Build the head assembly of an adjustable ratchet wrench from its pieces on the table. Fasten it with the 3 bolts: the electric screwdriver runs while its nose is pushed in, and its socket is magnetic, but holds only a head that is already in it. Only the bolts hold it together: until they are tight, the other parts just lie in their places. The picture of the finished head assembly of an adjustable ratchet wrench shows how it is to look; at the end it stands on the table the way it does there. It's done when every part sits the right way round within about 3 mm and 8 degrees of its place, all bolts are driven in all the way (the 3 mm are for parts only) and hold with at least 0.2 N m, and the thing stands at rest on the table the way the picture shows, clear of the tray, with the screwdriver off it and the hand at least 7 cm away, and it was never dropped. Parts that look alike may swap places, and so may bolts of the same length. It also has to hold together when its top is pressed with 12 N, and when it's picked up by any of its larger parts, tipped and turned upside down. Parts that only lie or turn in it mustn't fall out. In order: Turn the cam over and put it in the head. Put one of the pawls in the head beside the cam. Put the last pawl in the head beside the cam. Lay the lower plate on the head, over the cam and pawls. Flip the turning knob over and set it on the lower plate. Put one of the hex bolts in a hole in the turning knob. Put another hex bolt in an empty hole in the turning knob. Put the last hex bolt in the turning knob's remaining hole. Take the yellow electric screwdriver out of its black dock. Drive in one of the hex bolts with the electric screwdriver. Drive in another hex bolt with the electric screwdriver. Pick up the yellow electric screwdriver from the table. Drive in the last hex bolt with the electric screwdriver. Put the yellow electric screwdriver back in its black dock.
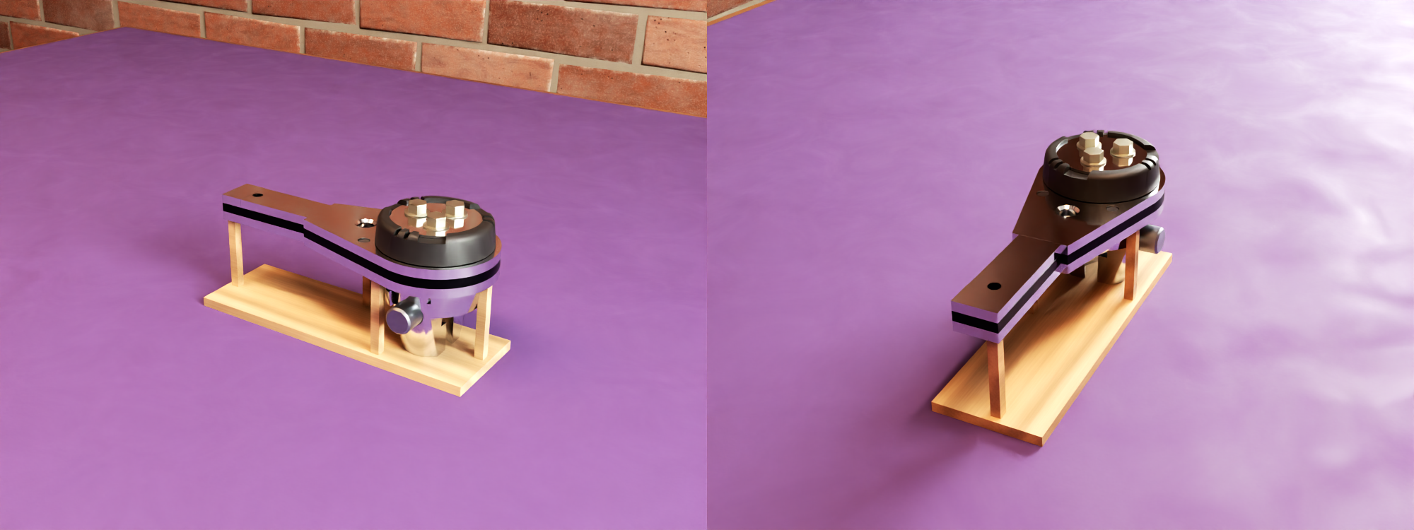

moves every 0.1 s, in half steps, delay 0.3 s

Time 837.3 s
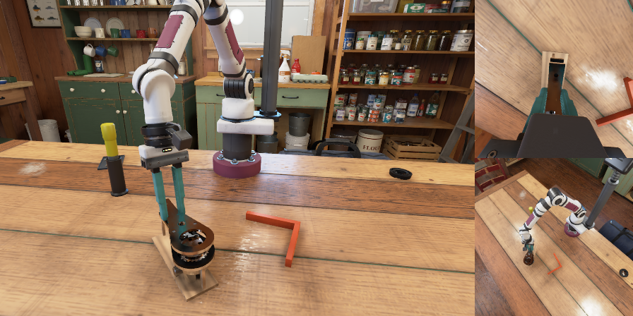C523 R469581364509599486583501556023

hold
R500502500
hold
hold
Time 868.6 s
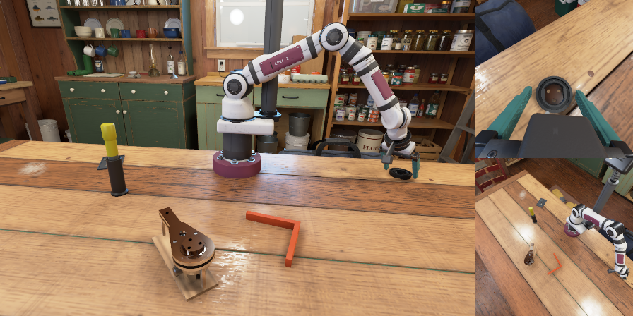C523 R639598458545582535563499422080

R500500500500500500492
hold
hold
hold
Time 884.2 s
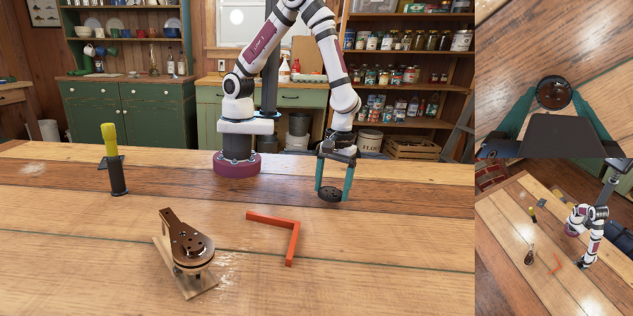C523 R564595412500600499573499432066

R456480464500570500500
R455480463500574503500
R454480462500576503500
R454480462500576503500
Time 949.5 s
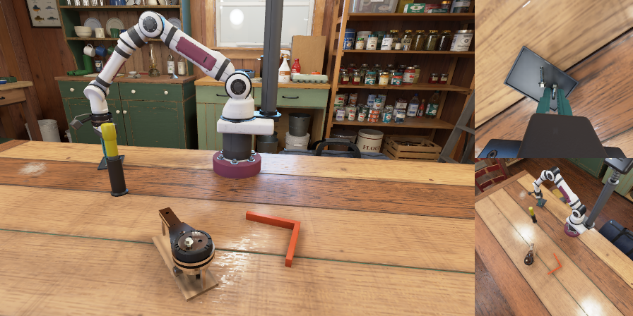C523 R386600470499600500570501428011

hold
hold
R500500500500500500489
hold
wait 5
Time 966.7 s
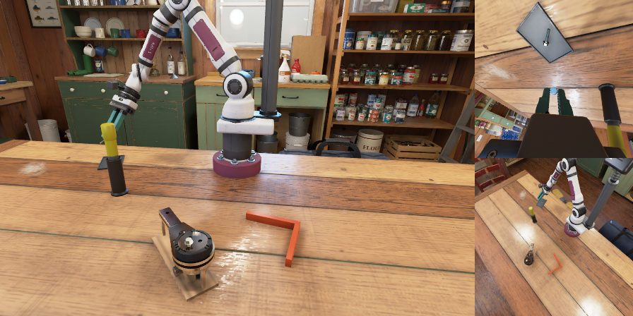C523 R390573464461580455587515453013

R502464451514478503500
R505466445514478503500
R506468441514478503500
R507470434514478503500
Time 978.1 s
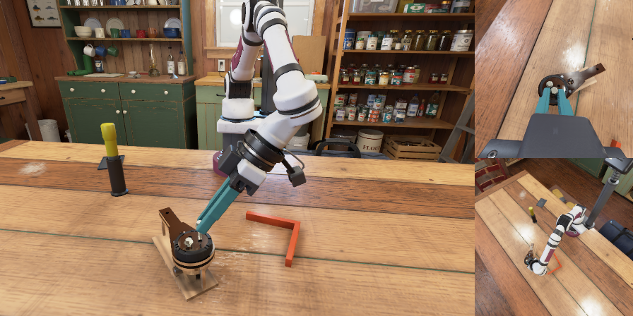C523 R485573346443582496493500600013

hold
R500504500
hold
hold
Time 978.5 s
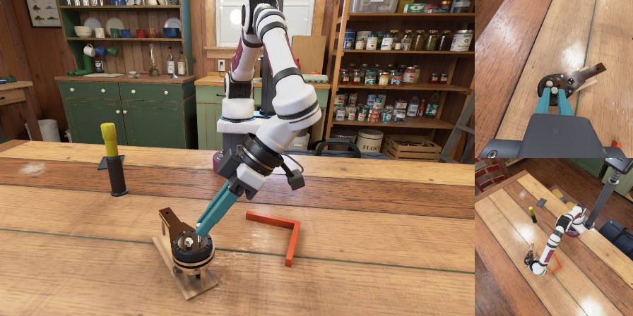C523 R485574346443582496493499600013

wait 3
R500502500
R500504500
R500508500
R500510500
R500510500
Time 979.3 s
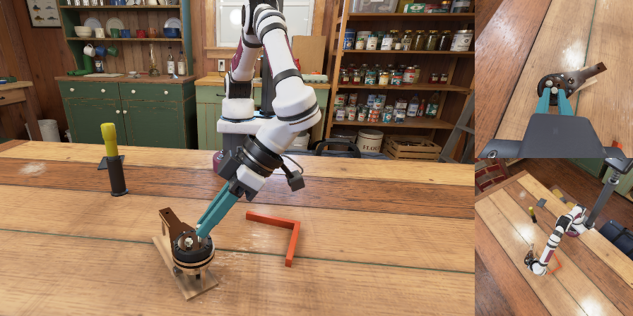C523 R485575346443582496493499600013

R500510500
R500508500
R500506500
hold
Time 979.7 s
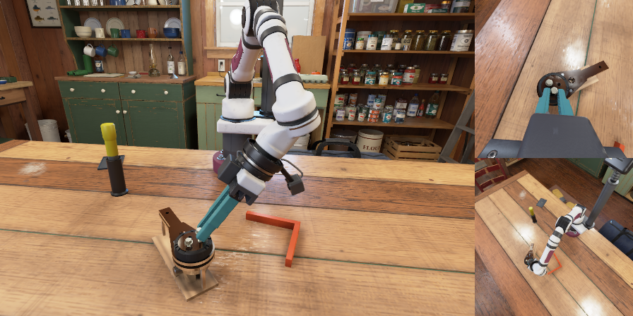C523 R485577346443582496493499600013

hold
hold
hold
hold
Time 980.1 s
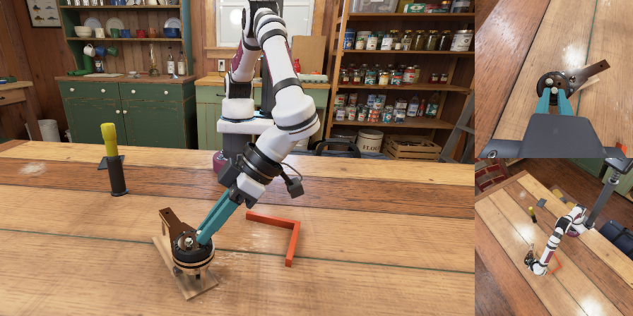C523 R485578346443582496493499600013

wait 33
R500500500500500500514
R500500500500500500506
hold
hold
hold
hold
hold
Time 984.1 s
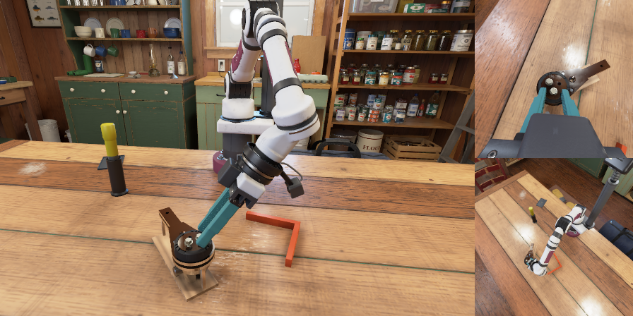C523 R485578346443582496493499600025

hold
R500498500
R500486500
R497472500
R493468501
R486472503503500500500
R466482508510500499500
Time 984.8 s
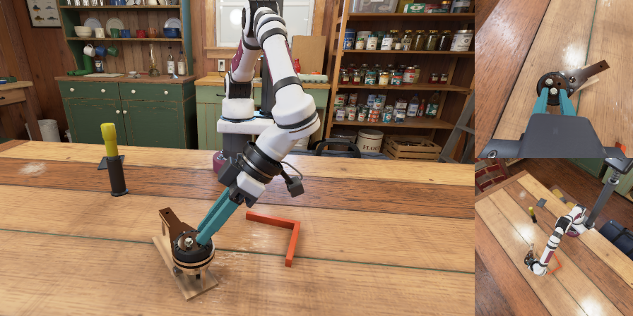C523 R485577346443582496492499600019

R442492512517498497500
R419500521521496496500
R405502529525496494500
R401500536527496493500
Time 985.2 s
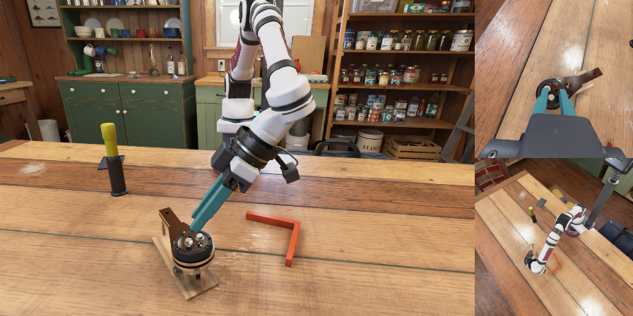C523 R481571347443582499492496600019

R397500541527496493500
R399502546527496490500
R402502549526494489500
R406504553524494487500
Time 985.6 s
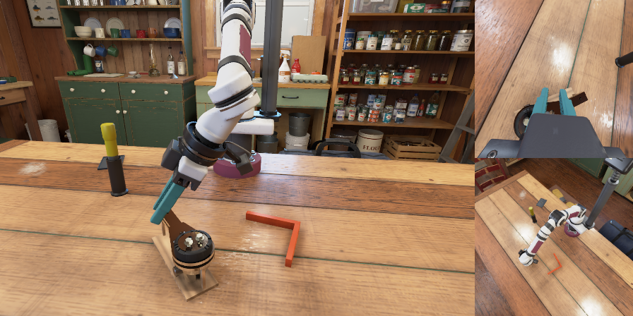C523 R462571353447584512489479597019

R408504558523494486500
R411504563521496485500
R415506567520496483500
R419508572520494480500
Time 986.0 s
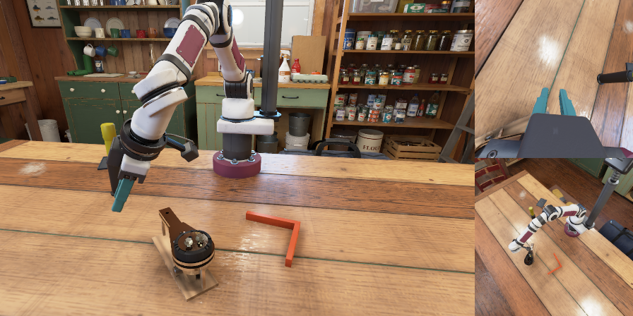C523 R443571362453585524483465592019

R420508576518494479500
R423508579517494480500
R427508580516494479500
R433510580514494477500
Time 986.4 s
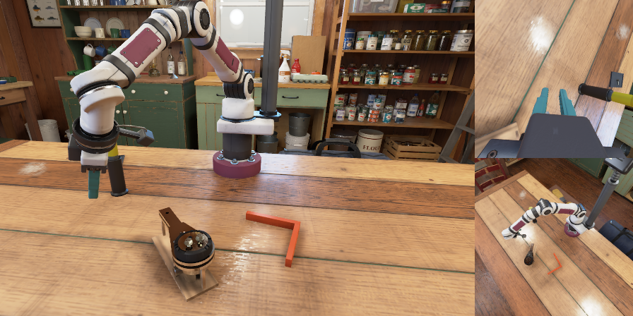C523 R423573377465586536473453584019

R437512585511494477500
R442512589510494476500
R447514592509494475500
R453514592507494476500
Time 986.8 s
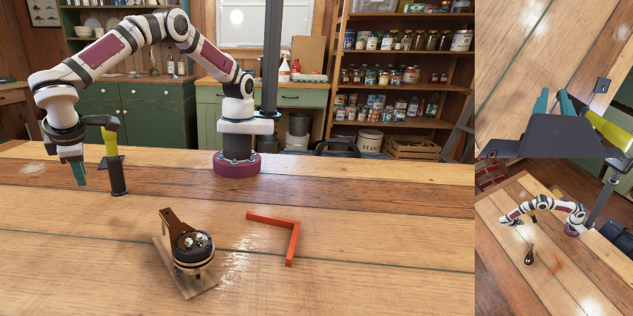C523 R407575395478587545461450577019

R456516595504494476500
R460518596503494475500
R463520599502494473500
R470520597500494475500
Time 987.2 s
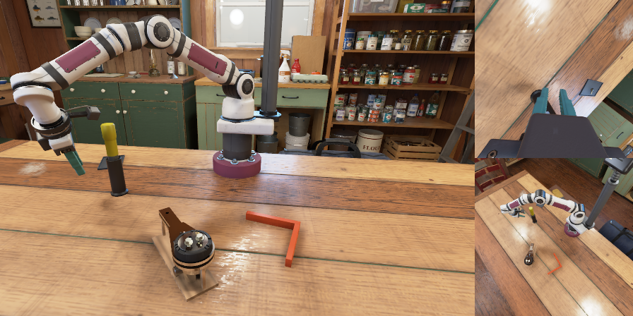C523 R396578414492587549449454573019

R475520600499494476500
R480520602496494476500
R485520602494494475500
R490522603492494475500
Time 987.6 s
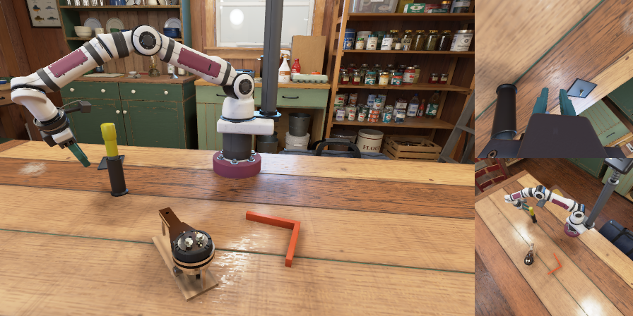C523 R388582435507587549438466570019

R494522602490494476500
R500520596490494479500
R505518588490494482500
R505514565493496487500
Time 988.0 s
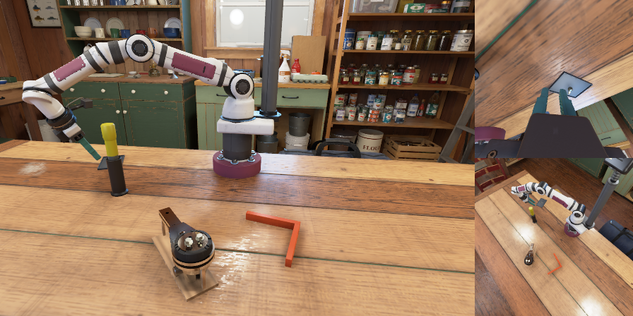C523 R385586454520586546430479569019

R503510542496498493500
R501516521499498496500
R501524507
R500518500
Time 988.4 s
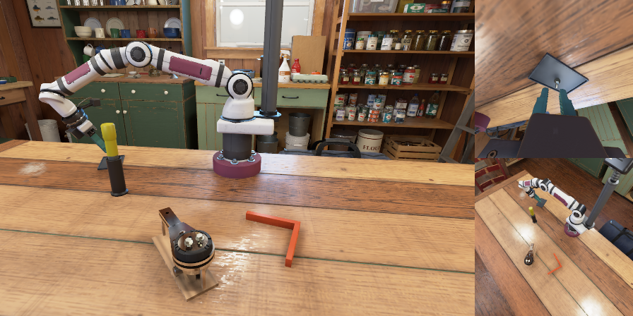C523 R386590475533586540426497567019

hold
hold
R499500501
hold
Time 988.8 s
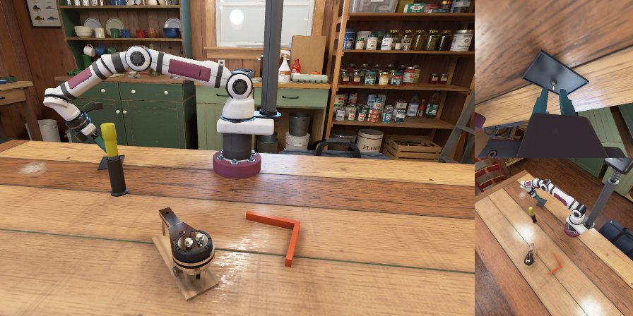C523 R386594478534585539425499566019

R500500500
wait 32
R500502500
R501506499
R501512499500496500500
R503518497500494500500
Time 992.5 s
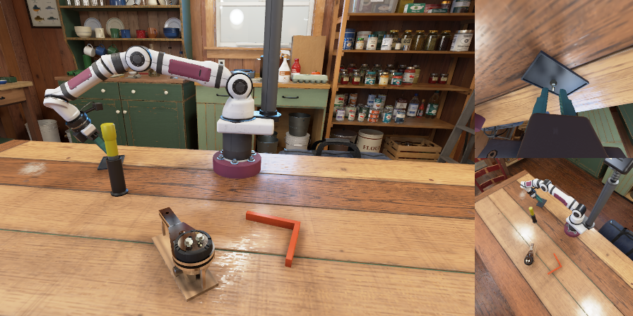C523 R386594478534585539425499566019

R503520497
R501516499500496500500
R500508500
hold
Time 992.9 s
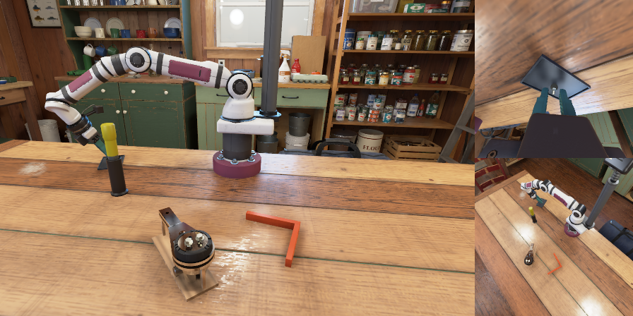C523 R386597478533585540424499565019

hold
hold
hold
hold
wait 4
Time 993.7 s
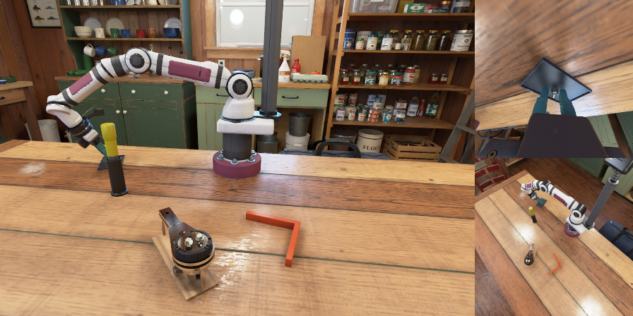C523 R386599478532585541422499563019

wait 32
R500500500500500500481
hold
hold
hold
hold
hold
R500498500
R500486500
R500472500
R500462494
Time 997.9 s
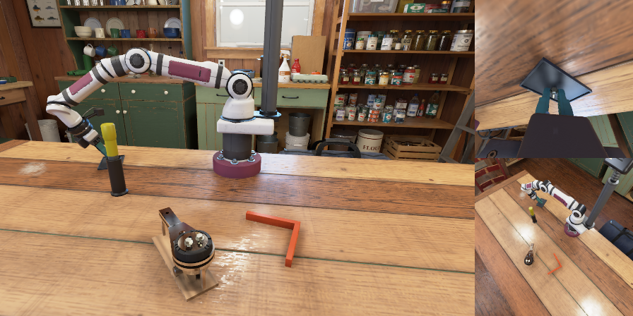C523 R386599478532585541422499563013

R500460486497498500500
R497462466494492503500
R496466445489486506500
R498462424483480508500
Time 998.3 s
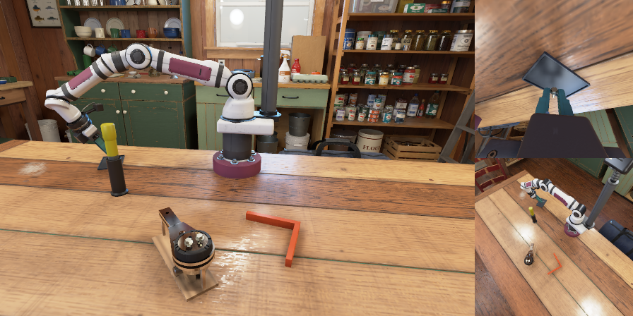C523 R386594477532586541422499563013

R500456409479476510500
R505452402477476508500
R509452401476476507500
R515452401476474507500
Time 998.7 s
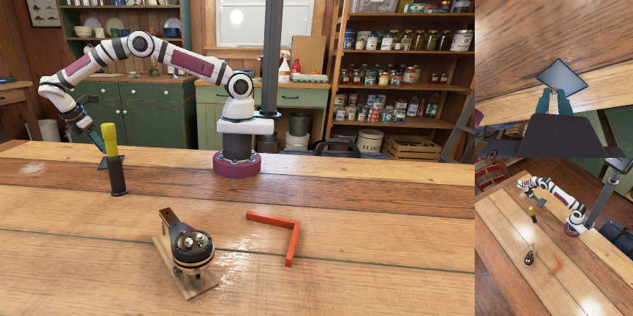C523 R386586466524590537417500555013

R519454403475474506500
R522458403473476504500
R525460403475476503500
R530462403475474503500
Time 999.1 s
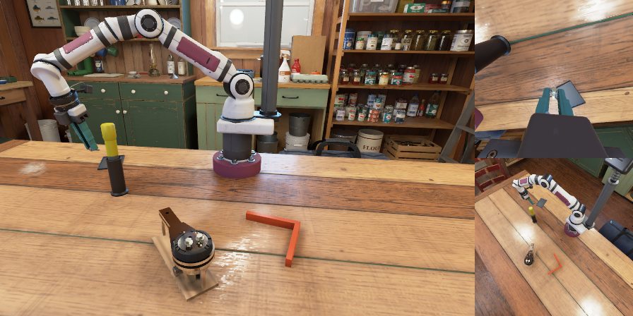C523 R387575445512596526408501538013

R536466403475474503500
R540470407473474501500
R546474407473474501500
R550478408473474498500
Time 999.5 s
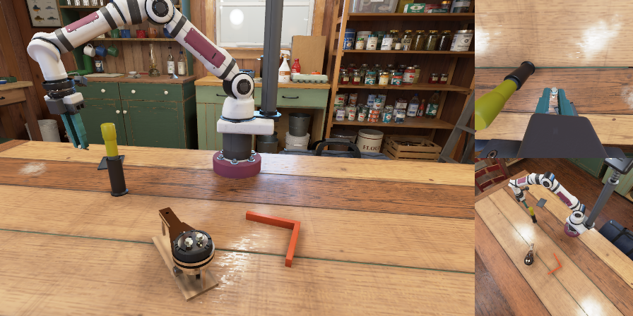C523 R392567424505599510402503520013

R553482411475474497500
R558484414475474497500
R563488415473474496500
R567494420473476496500
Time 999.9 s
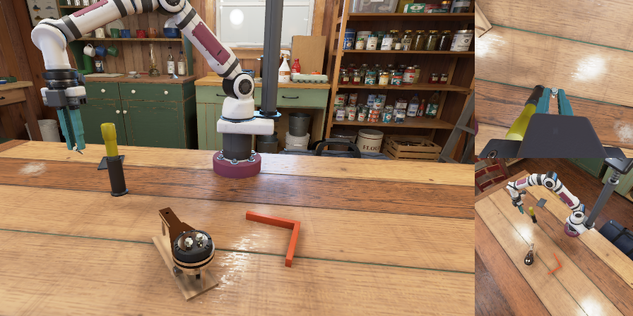C523 R402561405503600493400503500013

R570496423475476494500
R574498424475474491500
R577502427475474491500
R580506433475474491500
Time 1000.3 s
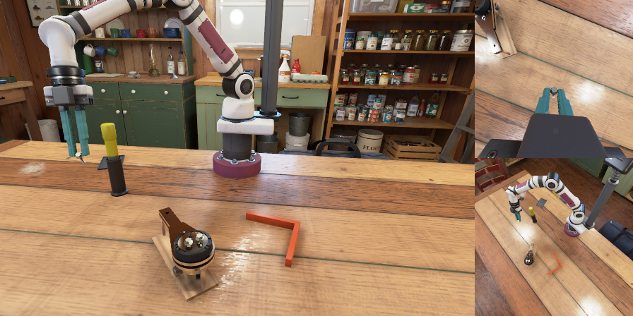C523 R413559389508597478402504483013

R582510438475474491500
R585514441475474489500
R589516445476474487500
R591518450476474487500
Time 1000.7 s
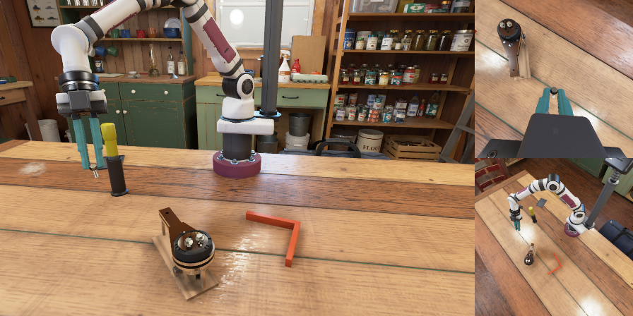C523 R431559371519591463408503462013

R594520452477474486500
R595522457477476486500
R598524462479476484500
R591522469480476486500
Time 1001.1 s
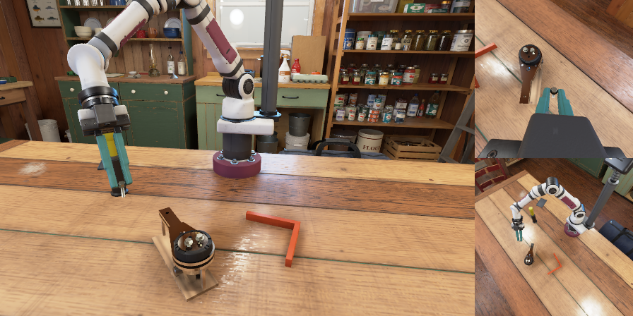C523 R450562359533582453417502444013

R581520476485480487500
R559514486487486490500
R537512492493490493500
R517520497496494496500
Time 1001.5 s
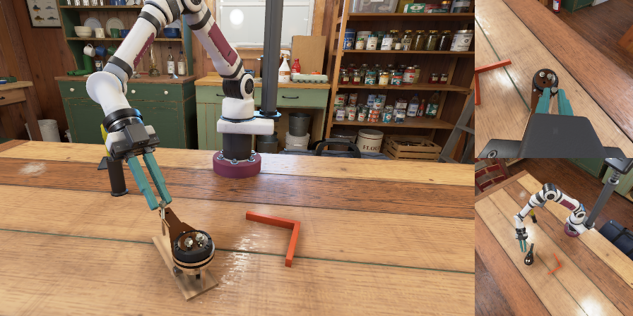C523 R467567352548572450427501432013

R506526500
R500518500
hold
hold
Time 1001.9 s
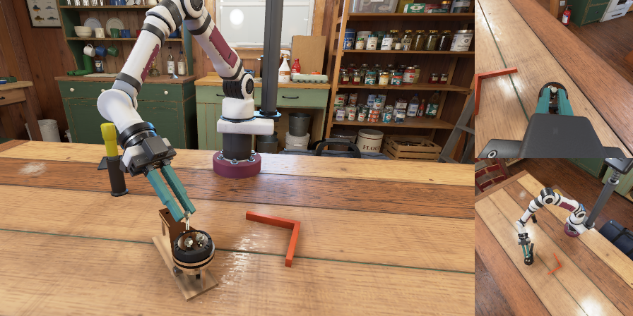C523 R479571349557565450434499425013

hold
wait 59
R501502499503500500500
R503504497504500499500
R503506497504500499500
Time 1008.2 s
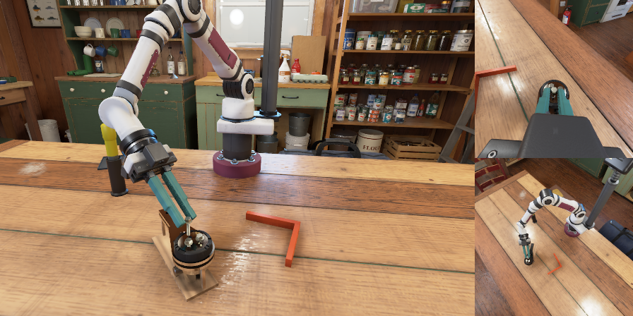C523 R479573349557565450434499425013

R501504499
R500504500
R500504500
R500504500
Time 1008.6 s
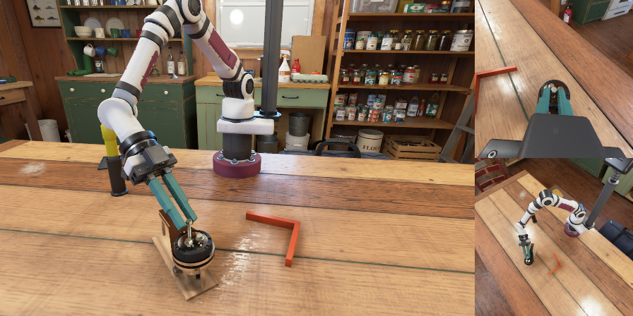C523 R479574348558565451434502424013

hold
hold
hold
hold
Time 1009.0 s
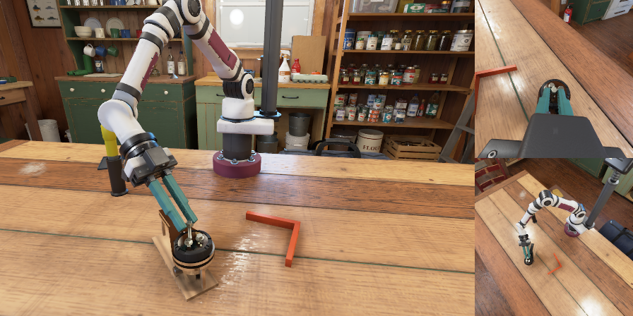C523 R479574348558565451434502424013

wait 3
R500502500
R500506500
R500508500
R500508500
R500510500
R500510500
R500508500
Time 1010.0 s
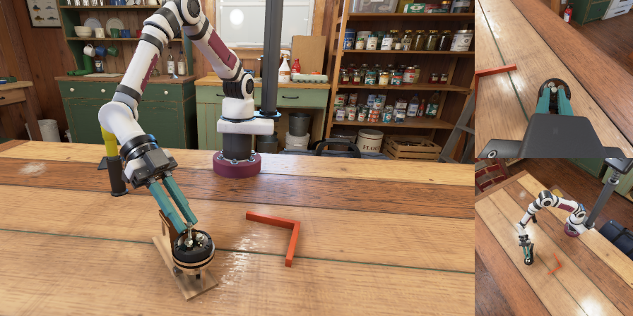C523 R479575348558565451435502424013

hold
hold
hold
hold
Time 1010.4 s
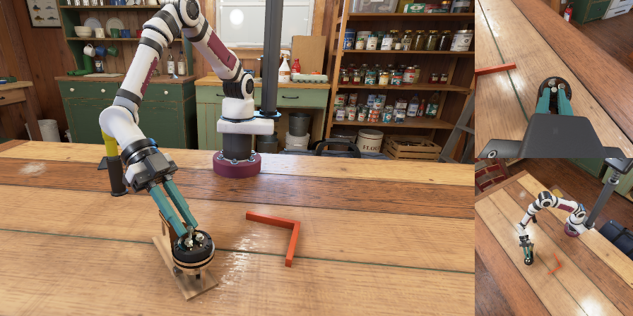C523 R479577348558565451434502424013

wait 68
R500500500500500500515
R500500500500500500506
hold
hold
hold
hold
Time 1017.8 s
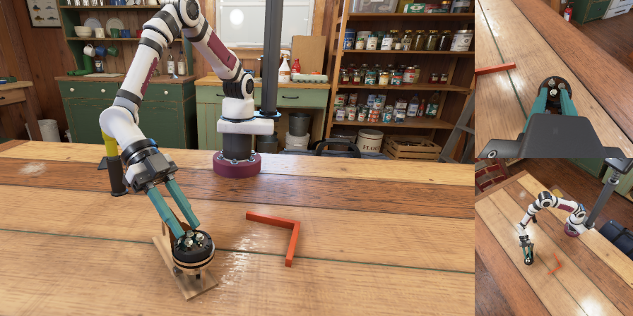C523 R479577348558565451434502424023

R500498500
R500486500
R499472501
R496466504
R489466511503502503500
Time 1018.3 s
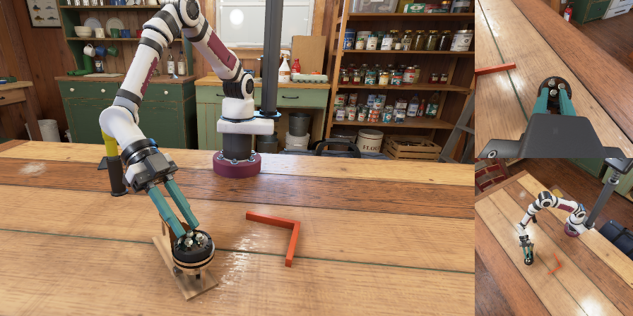C523 R479577348558565451434502424019

R474472525504506510500
R460474539506510514500
R446472556510514518500
R435470570513514521535
